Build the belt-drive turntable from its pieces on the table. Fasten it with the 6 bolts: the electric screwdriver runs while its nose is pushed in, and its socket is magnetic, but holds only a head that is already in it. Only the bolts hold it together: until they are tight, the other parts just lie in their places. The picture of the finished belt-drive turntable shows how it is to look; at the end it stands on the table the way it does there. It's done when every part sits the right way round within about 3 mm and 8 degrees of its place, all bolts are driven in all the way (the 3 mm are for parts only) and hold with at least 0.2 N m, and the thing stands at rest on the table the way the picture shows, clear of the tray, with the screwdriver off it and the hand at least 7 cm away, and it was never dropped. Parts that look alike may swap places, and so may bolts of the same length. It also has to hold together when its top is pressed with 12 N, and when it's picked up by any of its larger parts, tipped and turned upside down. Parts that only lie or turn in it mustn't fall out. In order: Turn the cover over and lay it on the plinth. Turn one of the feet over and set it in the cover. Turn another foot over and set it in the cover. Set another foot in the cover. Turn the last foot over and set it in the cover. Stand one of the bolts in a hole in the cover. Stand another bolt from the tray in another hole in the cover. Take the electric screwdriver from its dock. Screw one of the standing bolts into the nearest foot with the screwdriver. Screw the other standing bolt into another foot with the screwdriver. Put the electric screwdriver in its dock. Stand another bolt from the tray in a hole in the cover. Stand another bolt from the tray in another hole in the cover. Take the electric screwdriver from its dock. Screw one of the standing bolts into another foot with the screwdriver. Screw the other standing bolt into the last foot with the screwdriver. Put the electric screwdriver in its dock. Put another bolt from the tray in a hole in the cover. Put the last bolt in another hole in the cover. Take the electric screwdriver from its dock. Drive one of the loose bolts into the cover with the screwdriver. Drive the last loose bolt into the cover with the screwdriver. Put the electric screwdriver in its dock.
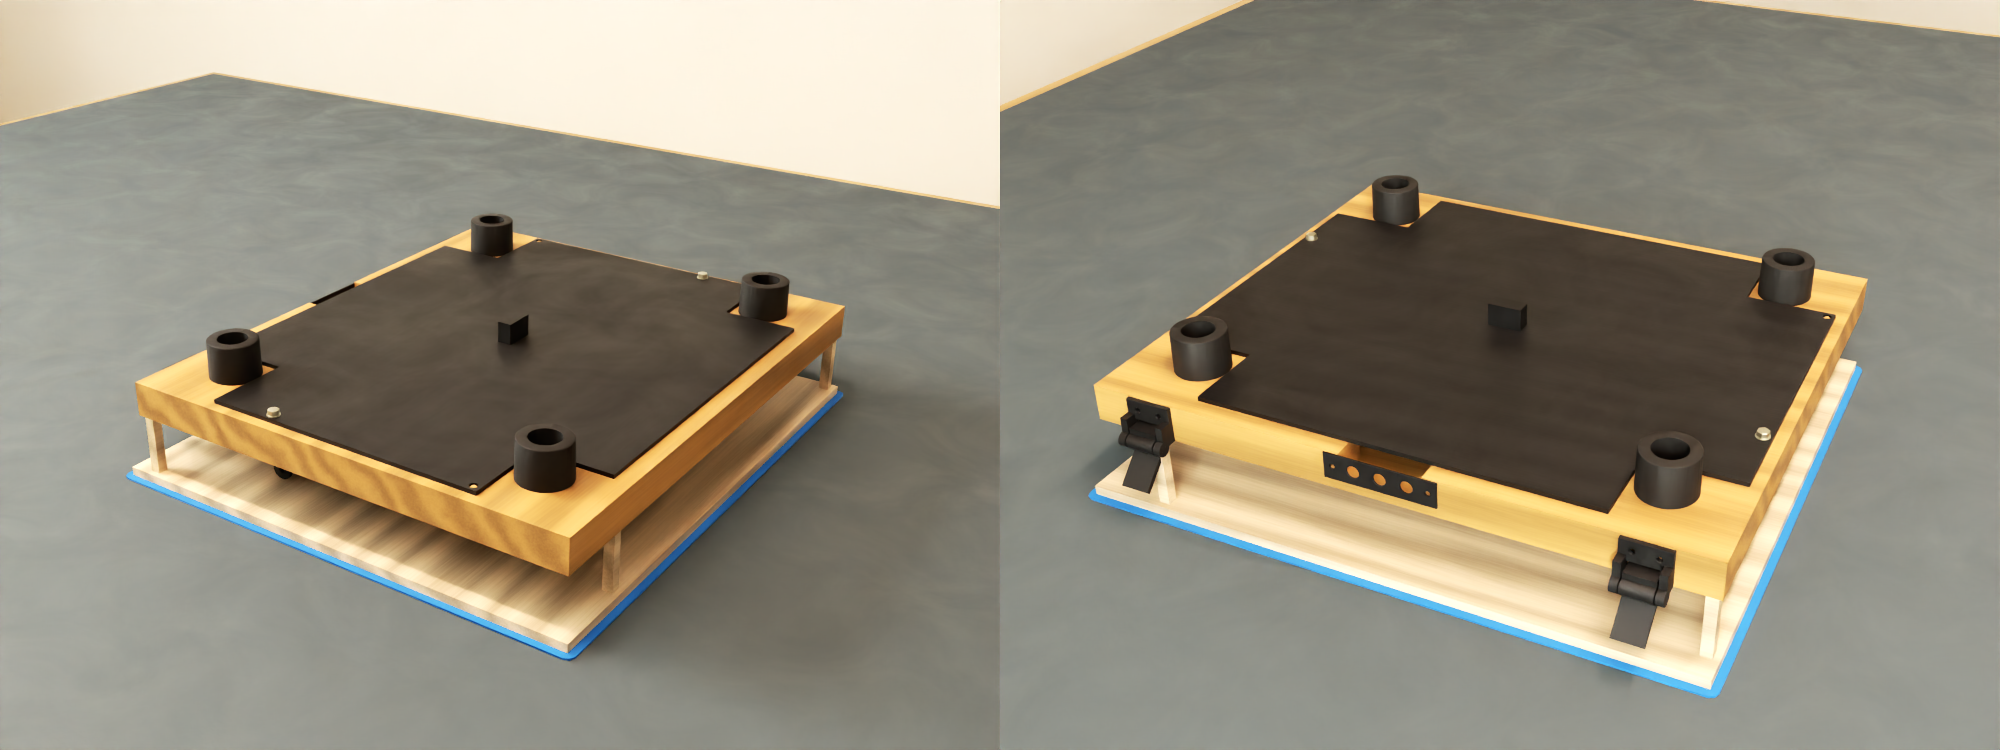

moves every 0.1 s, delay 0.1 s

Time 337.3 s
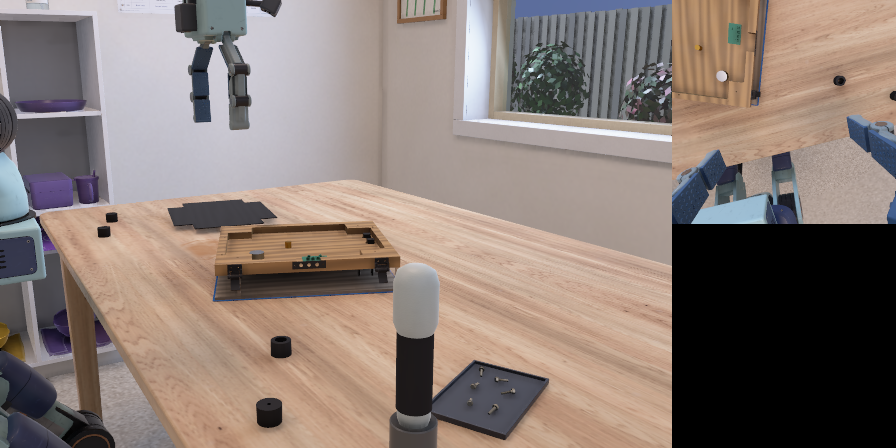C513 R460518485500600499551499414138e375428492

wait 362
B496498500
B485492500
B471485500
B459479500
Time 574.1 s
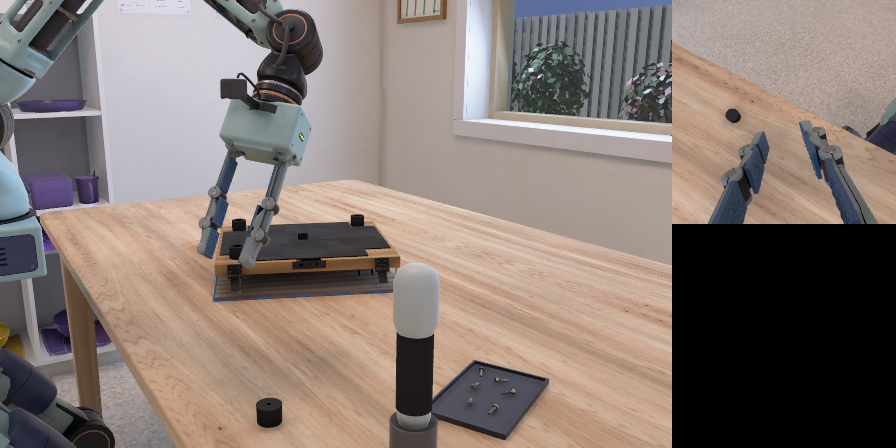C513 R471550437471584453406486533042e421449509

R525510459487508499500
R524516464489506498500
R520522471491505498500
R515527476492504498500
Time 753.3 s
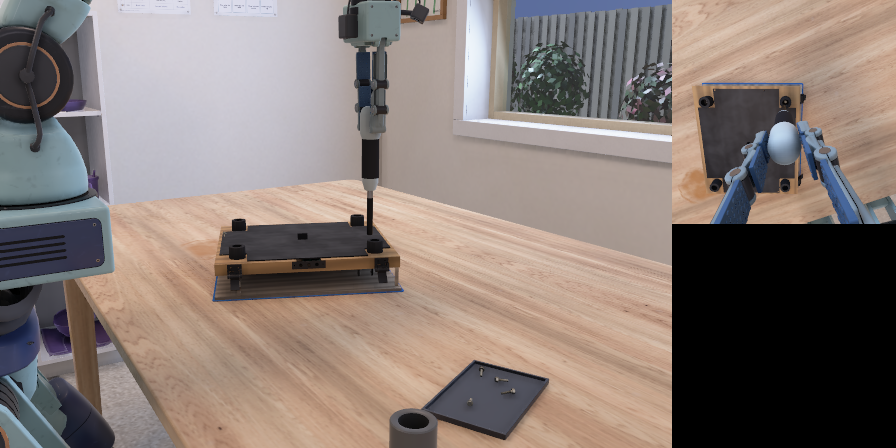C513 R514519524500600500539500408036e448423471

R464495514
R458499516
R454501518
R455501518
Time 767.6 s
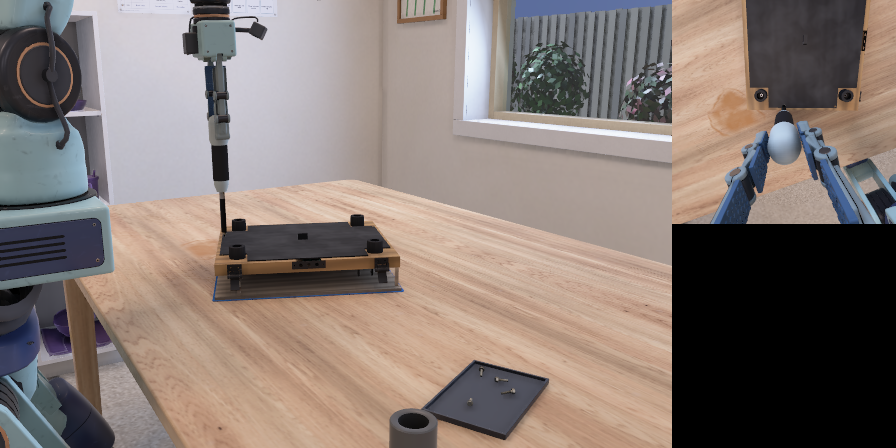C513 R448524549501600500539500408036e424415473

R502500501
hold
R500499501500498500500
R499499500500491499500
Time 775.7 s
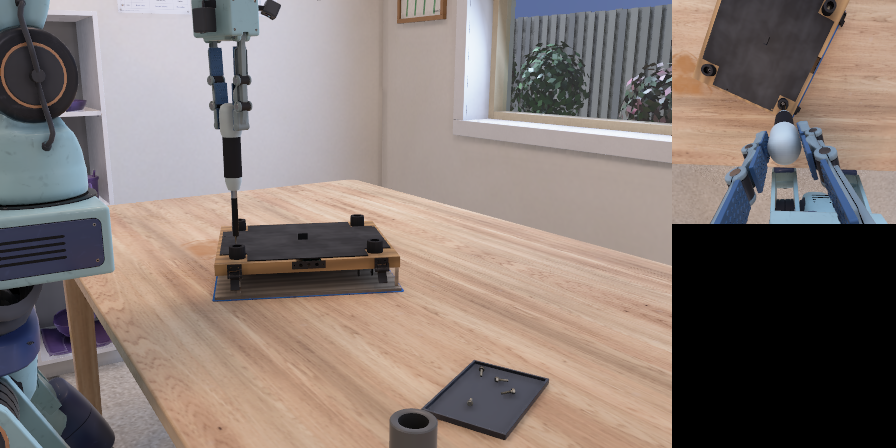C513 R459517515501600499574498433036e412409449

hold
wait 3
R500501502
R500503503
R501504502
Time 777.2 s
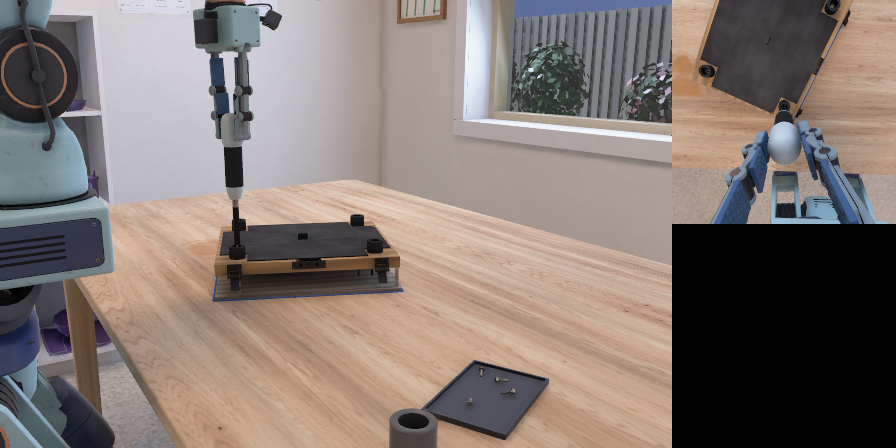C513 R459521516501600499574498433036e414410452

R499501499
hold
R500500500
R500499500
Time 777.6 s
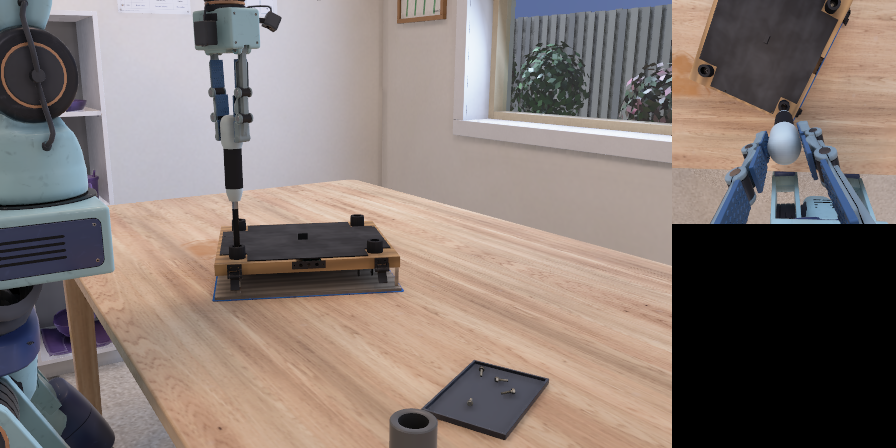C513 R459521516501600499574498433036e415410452

hold
R500499500
hold
hold
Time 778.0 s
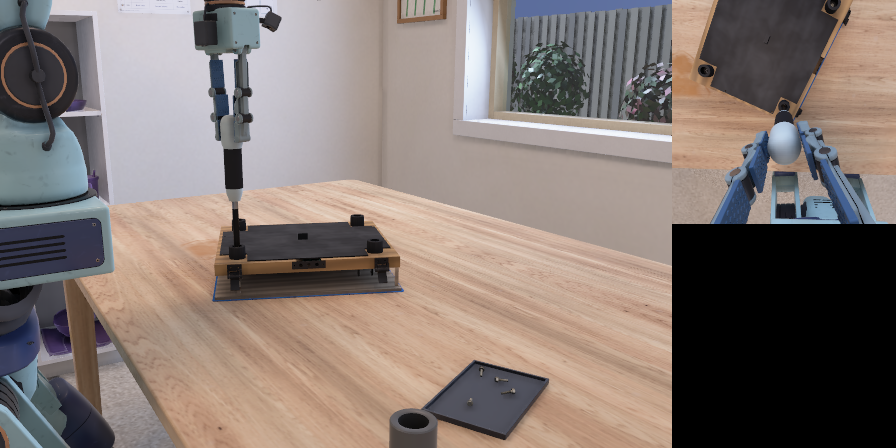C513 R459521516501600499574498433036e415410452

hold
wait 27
R500499499
hold
R501500499
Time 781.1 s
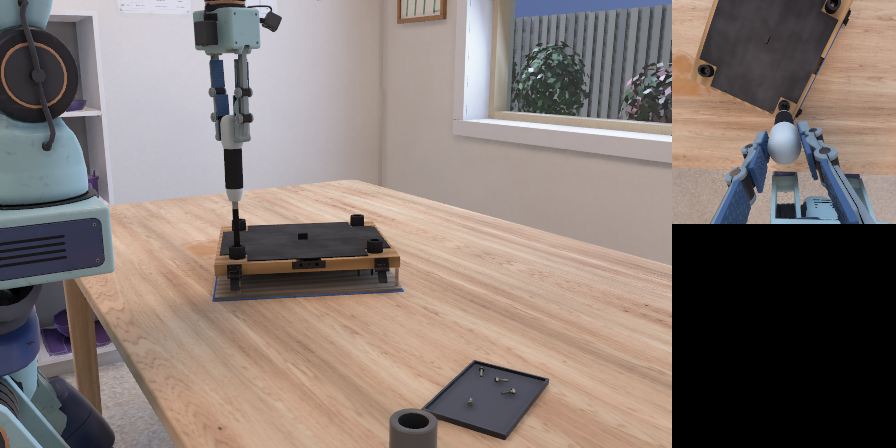C513 R459521516501600499574499433036e415410452

R501500500
R500500502
hold
R498500500
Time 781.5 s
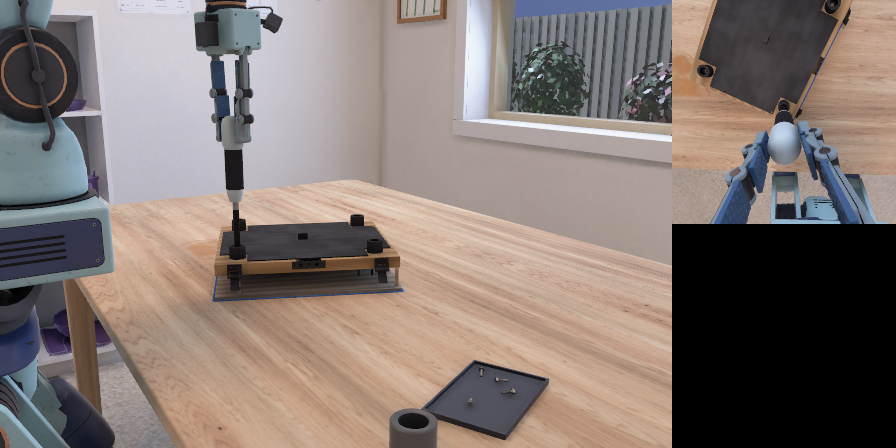C513 R459522516501600499574498433036e415410452

hold
R499499499
R501498499
R502499500
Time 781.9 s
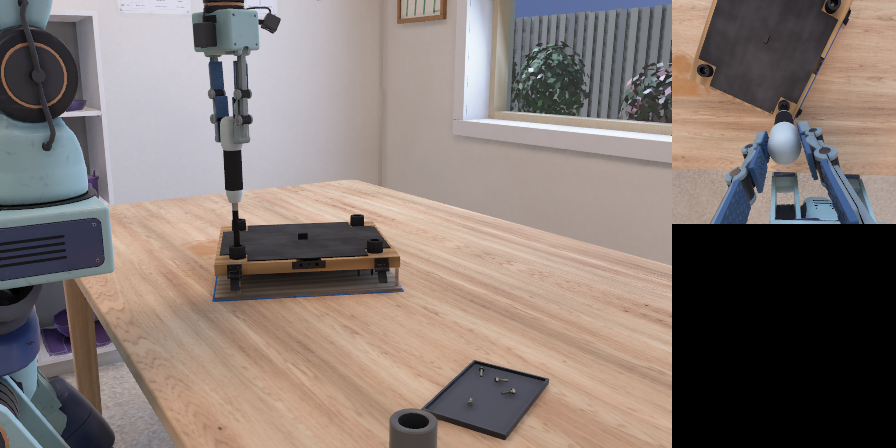C513 R459522516502600499574498433036e415410452

hold
hold
hold
hold
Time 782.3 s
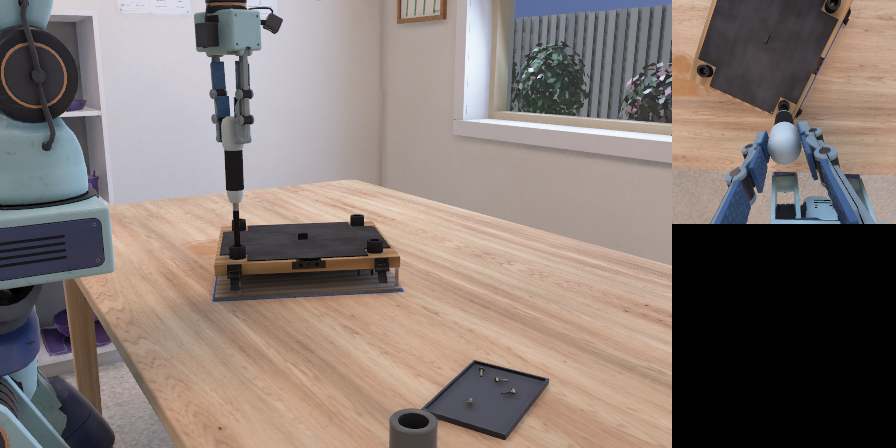C513 R459522516501600499574499433036e415410452

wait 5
R499500500
hold
R500501500
R500501499
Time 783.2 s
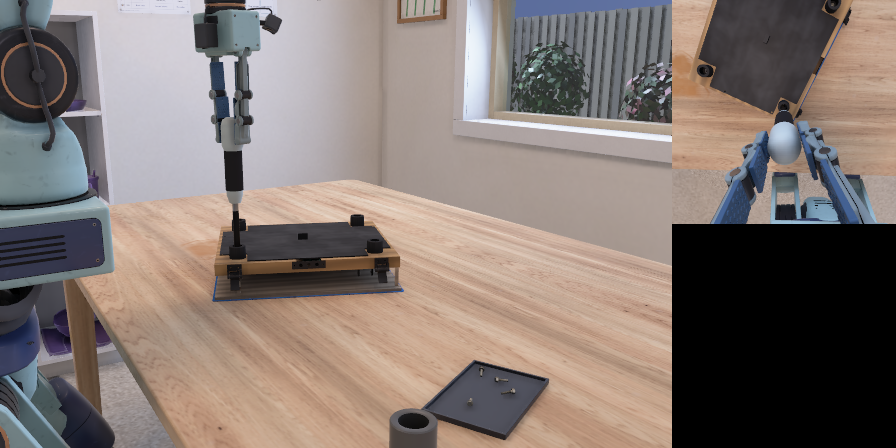C513 R459522516501600499574498433036e415410452

hold
R500500500
hold
R500500500
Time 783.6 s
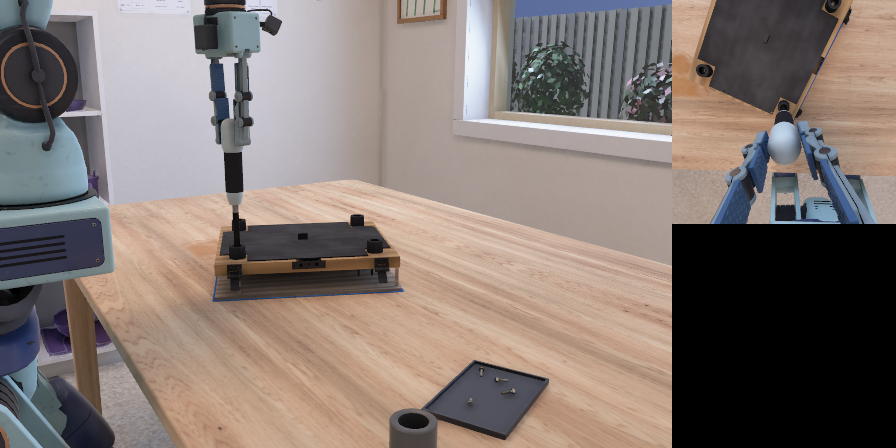C513 R459523516501600499574499433036e415410452

R500500500
hold
R500499500
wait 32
R500500499
hold
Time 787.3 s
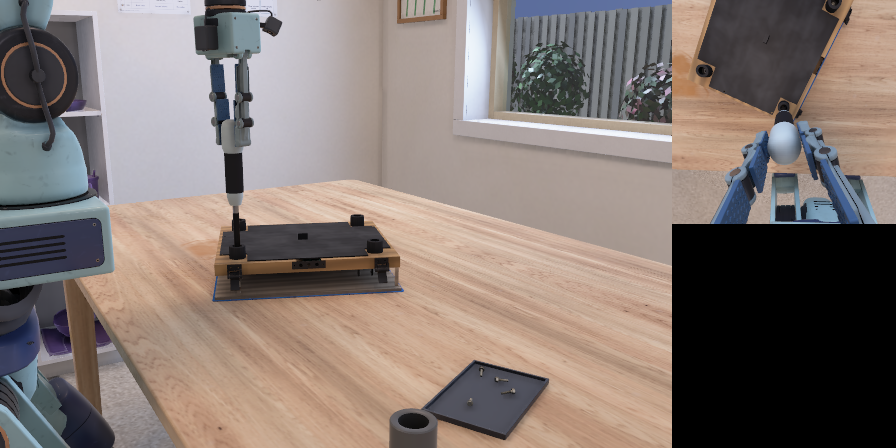C513 R459523516501600499574498433036e415410452

R501501499
R501500500
R500500501
R498500501
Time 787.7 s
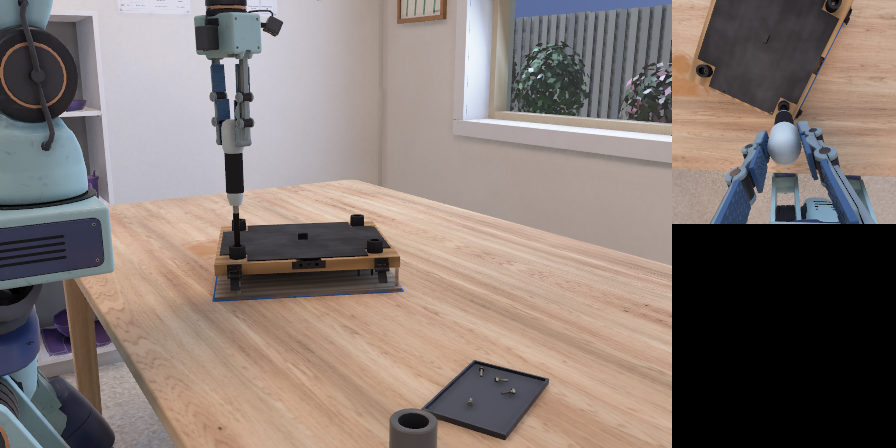C513 R459523515501600499574499433036e415410452

hold
R499500499
hold
R500500499
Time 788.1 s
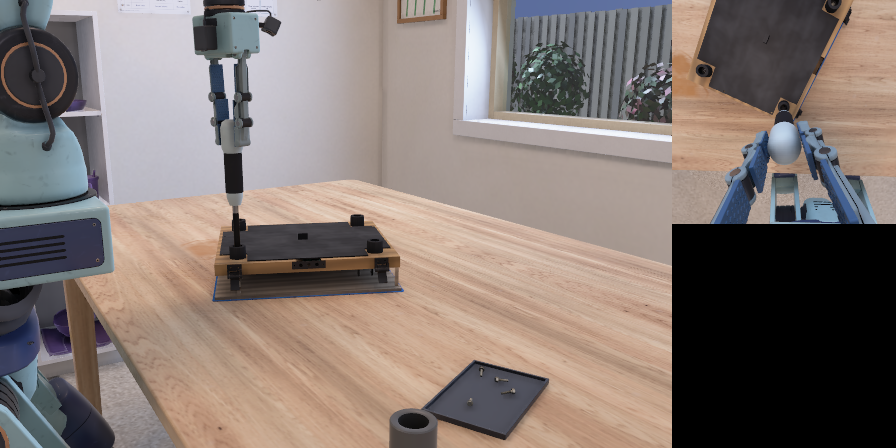C513 R459523516502600499574498433036e415410452

hold
R501499500
hold
hold
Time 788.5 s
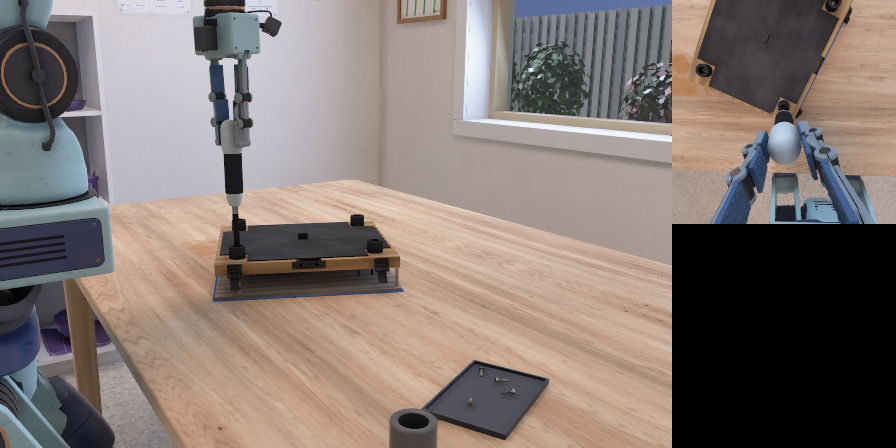C513 R459523515501600499574499433036e415410452

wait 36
R500501500
R500503500
R500505500
hold
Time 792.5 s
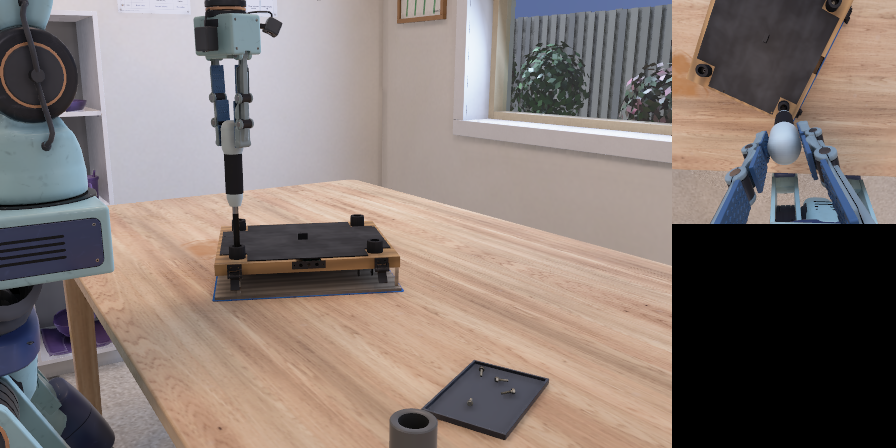C513 R459524515501600499574499433036e415410453

hold
hold
hold
R500504500
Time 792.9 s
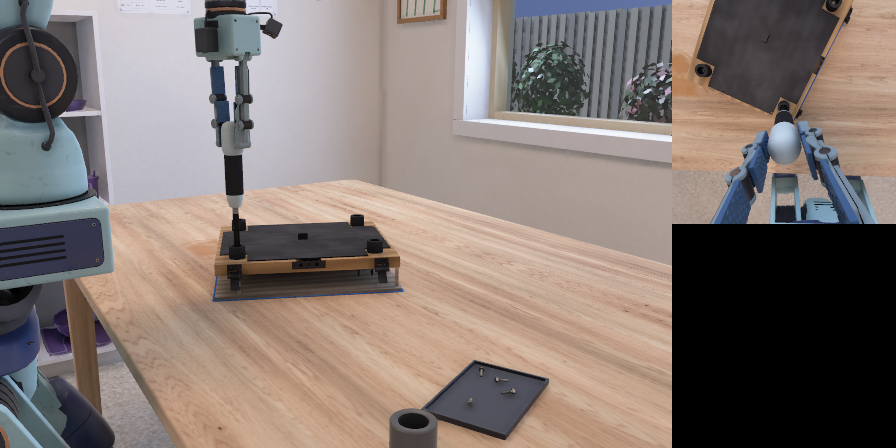C513 R459524515501600499574499433036e416410453

hold
hold
hold
hold
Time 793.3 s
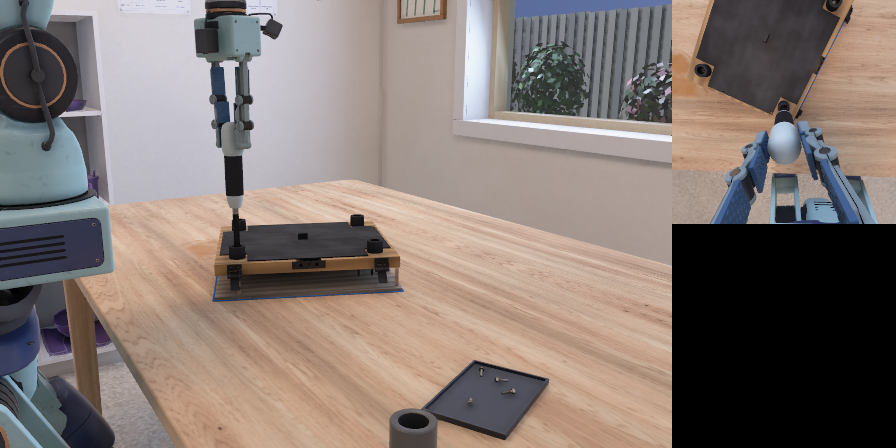C513 R459524516501600499574499433036e416410453

hold
R500504499
hold
hold
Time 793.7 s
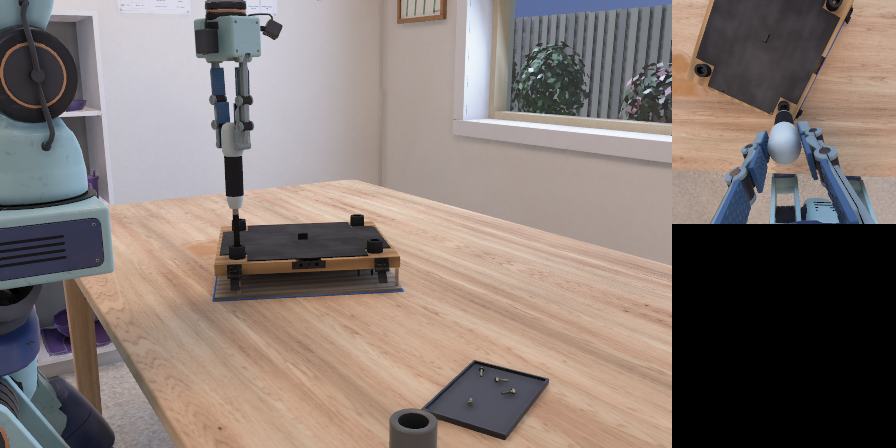C513 R459525515501600499574499433036e416410453

hold
hold
hold
R500504500
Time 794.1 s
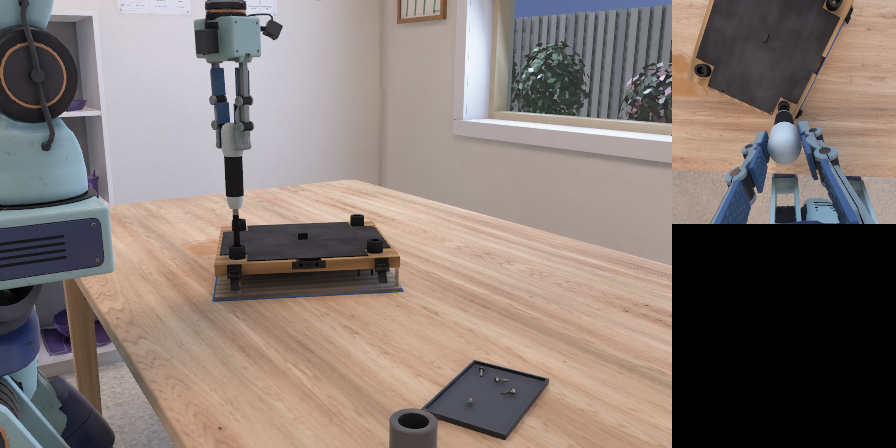C513 R459525515501600499574499433036e416410453

hold
hold
hold
hold
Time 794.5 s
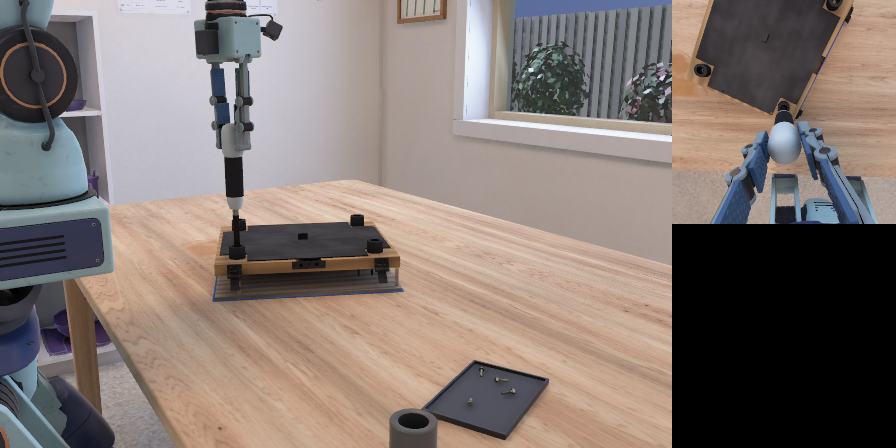C513 R459525515501600499574499433036e416410453

hold
R500504500
hold
hold
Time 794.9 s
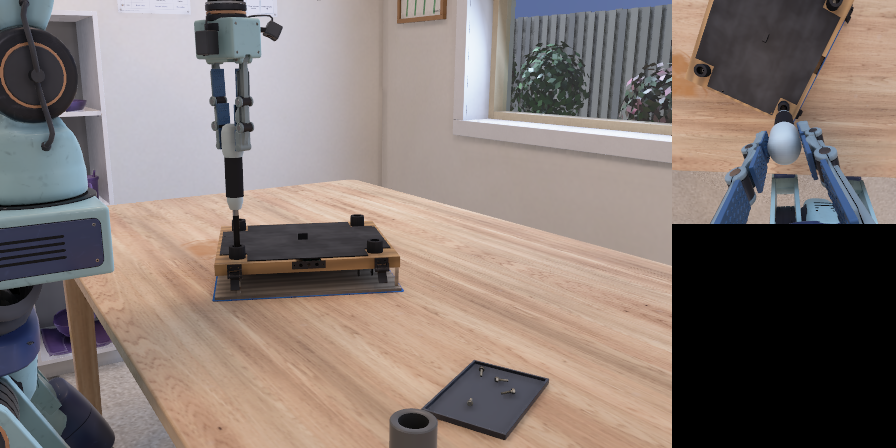C513 R459525516501600499574499433036e416410453

hold
hold
R500504499
hold
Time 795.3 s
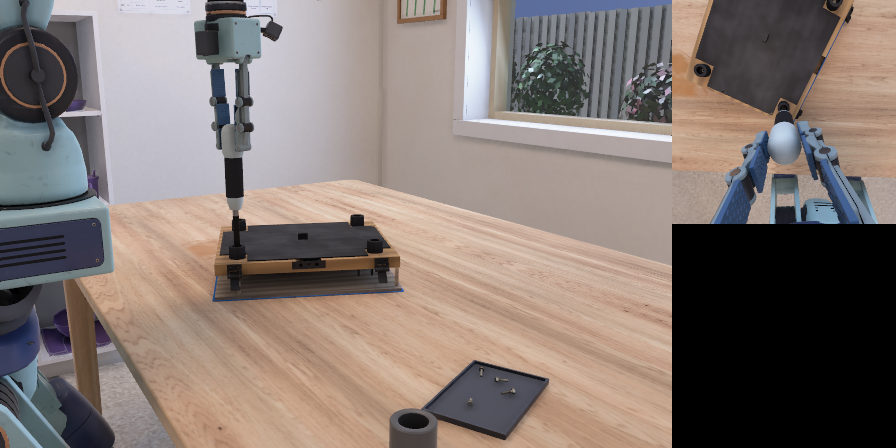C513 R459525516501600499574499433036e416410453

hold
hold
R500504500
hold
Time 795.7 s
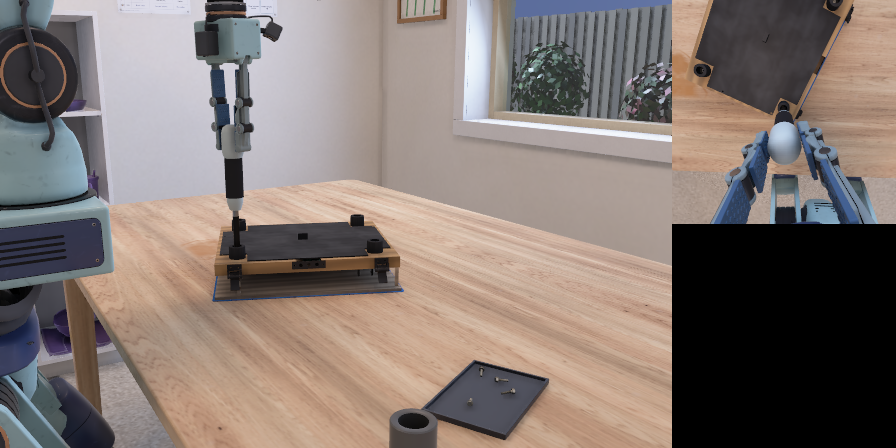C513 R459525515501600499574499433036e416410453

hold
hold
hold
hold
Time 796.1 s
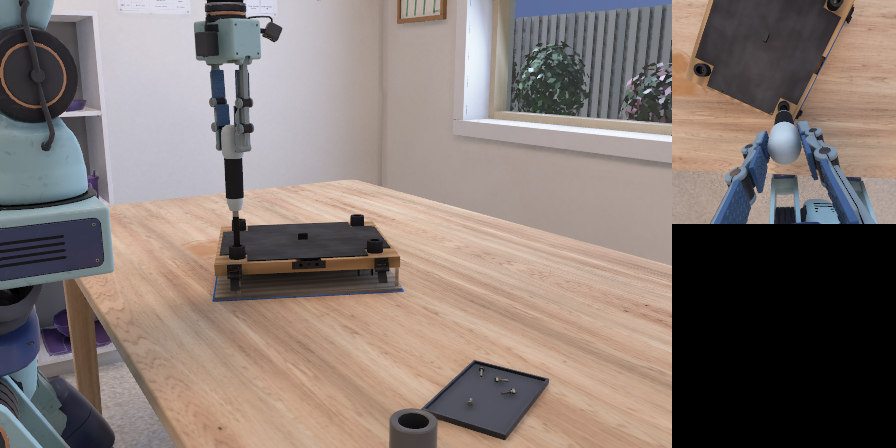C513 R459525515501600499575499433036e416410453

hold
hold
hold
hold
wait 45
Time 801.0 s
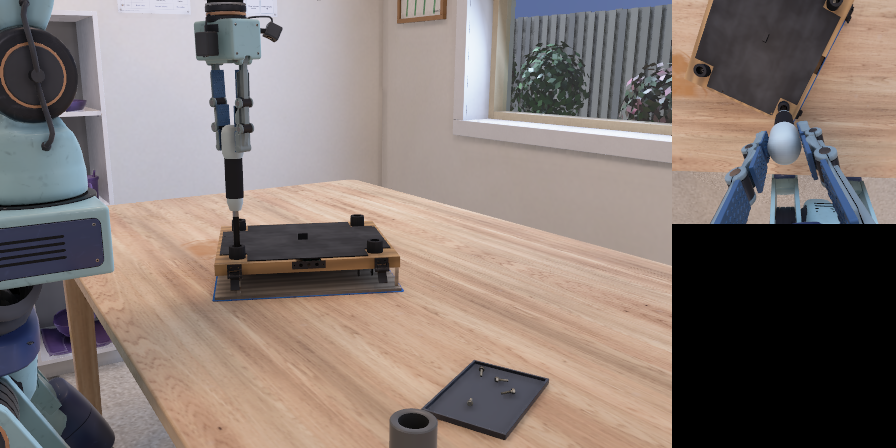C513 R459525515501600499574499433036e416410453

hold
R500501500
R499494499
R500487498
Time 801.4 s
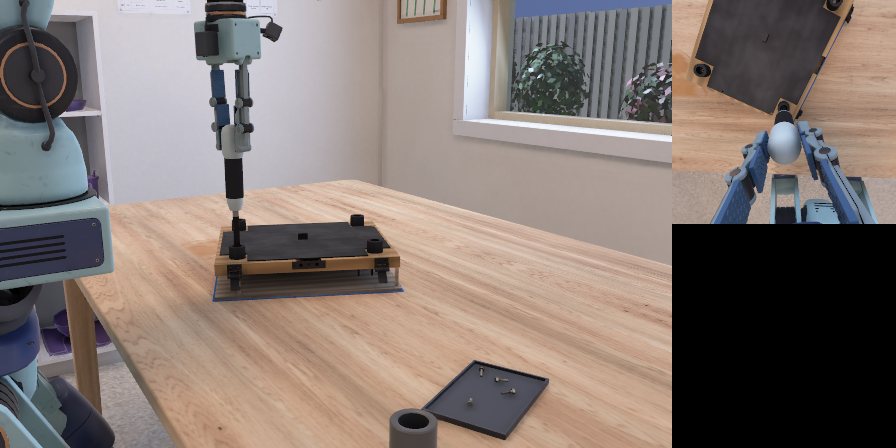C513 R459525515501600499574499433036e416410453

R502482497
R506481495
R511486490
R518490483
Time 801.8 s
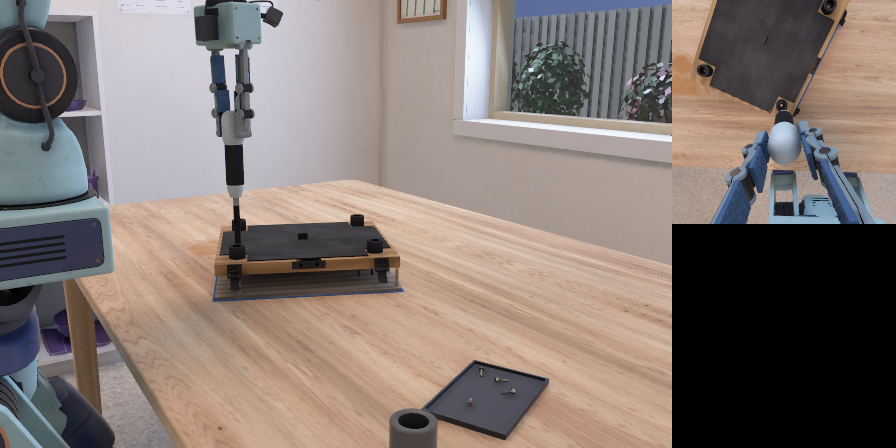C513 R460519514501600499574498433036e413410450

R525492476
R530492471
R533493467
R536495465
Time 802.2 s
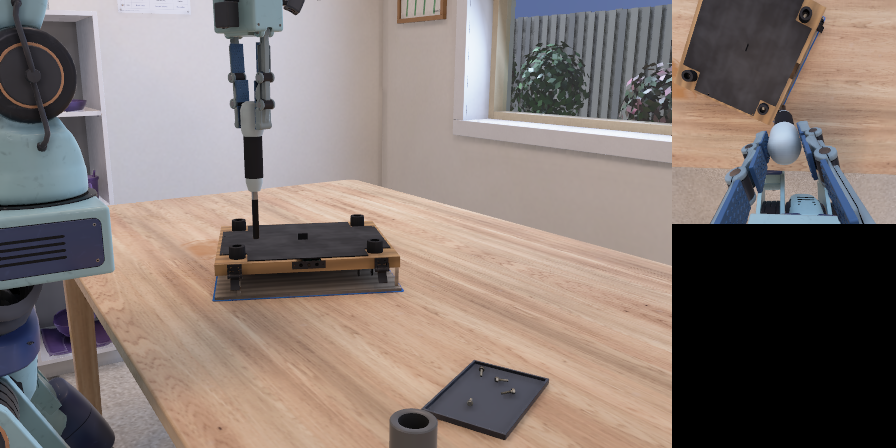C513 R470515504501600499574499433036e413409448

R539498465
R540499464
R539498463
R536497463
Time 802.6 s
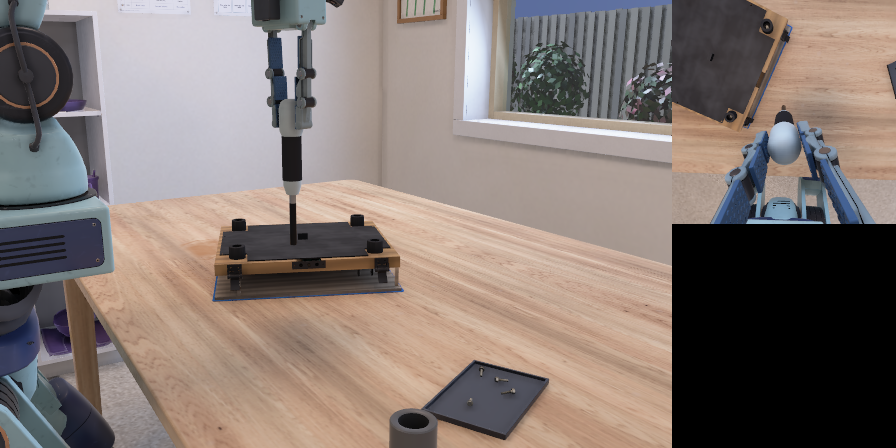C513 R487514489501600499574499433036e417410448

R533498462
R532499460
R530499458
R528498457
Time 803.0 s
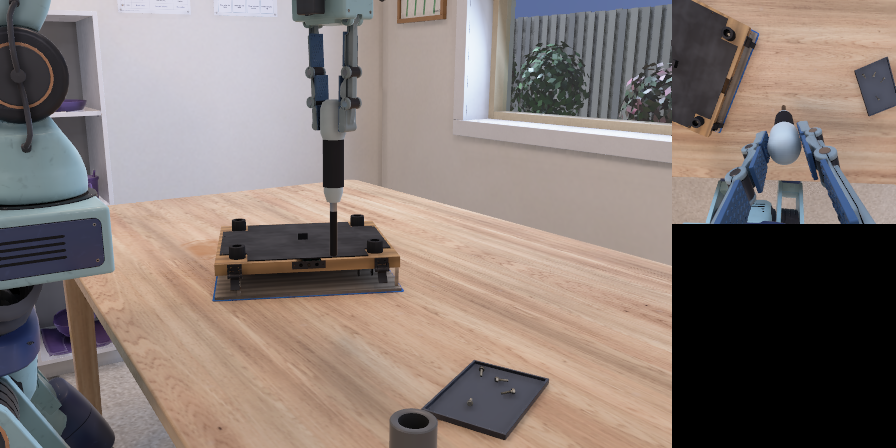C513 R502514472501600499574499433036e424411449

R523497456
R520498453
R518499452
R517499451
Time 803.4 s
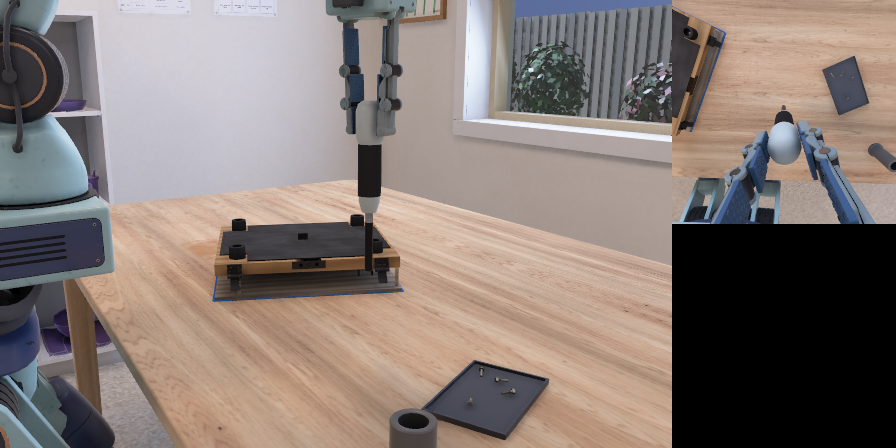C513 R513513452501600499574499433036e431412448

R515497450
R511496450
R507497450
R504498448
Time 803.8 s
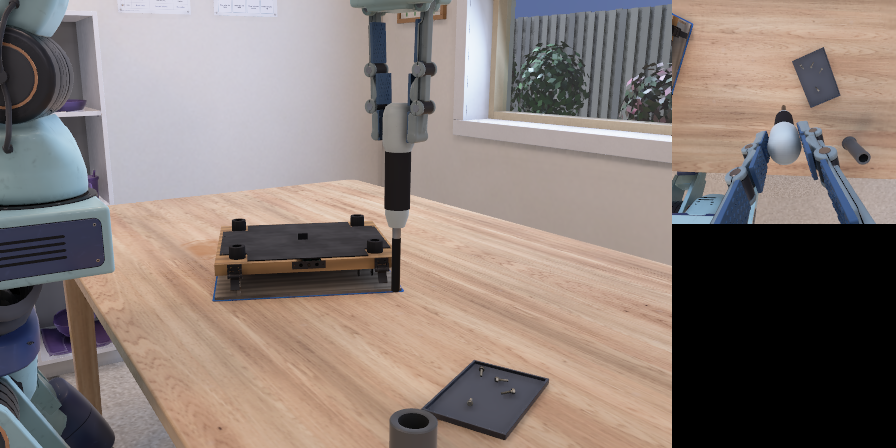C513 R519512430501600499574499433036e438414445

R500498448
R497497447
R495497448
R494497449
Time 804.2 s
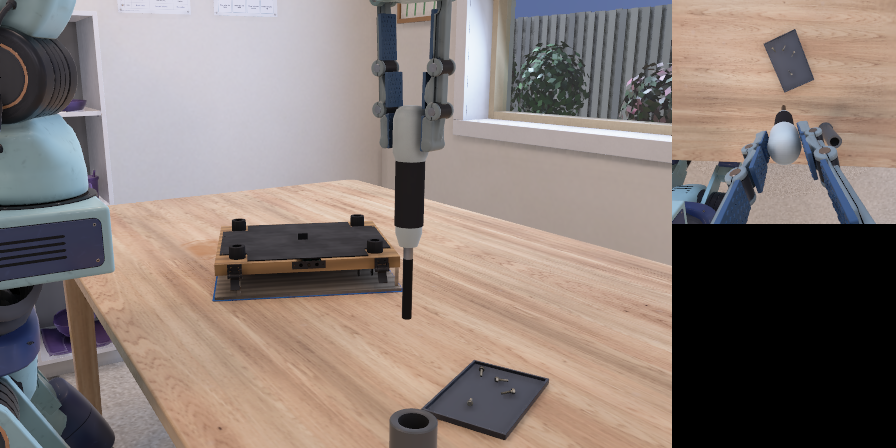C513 R520512407501600499574499433036e443416440

R495497451
R497497456
R498497460
R498498464
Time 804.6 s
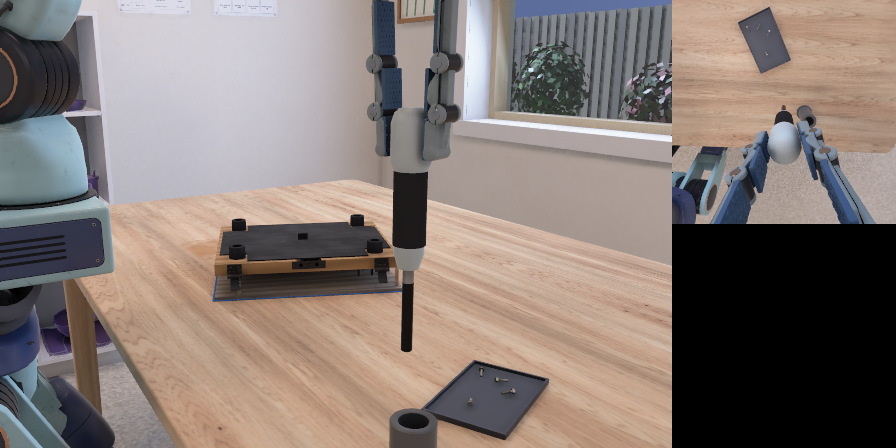C513 R518511385501600499574499433036e448419433

R499499469
R500501474
R499504483
R499505490
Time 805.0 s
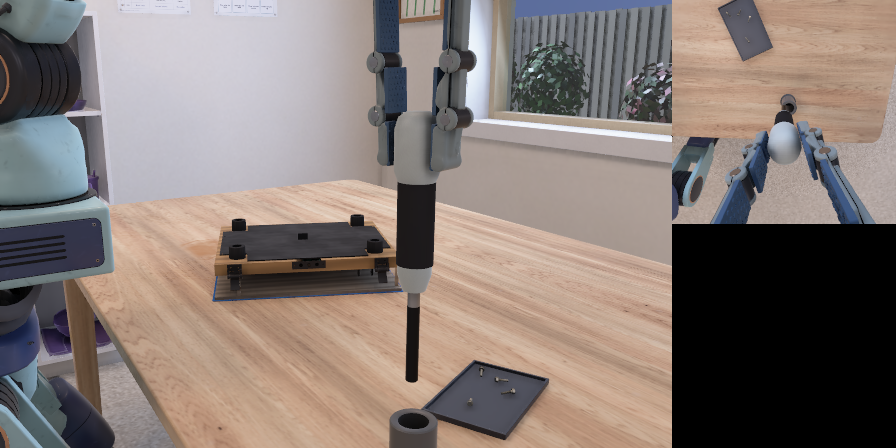C513 R517511371501600499574499433036e452422427

R500502496
hold
hold
hold
